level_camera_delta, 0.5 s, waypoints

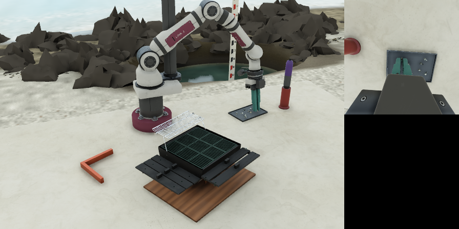R 351 748 1442, 9 98 -15, -85 -1 -53, 6. Camera 773, -1 47 88, 100 3 0

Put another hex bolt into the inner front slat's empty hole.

R468471459483455531497
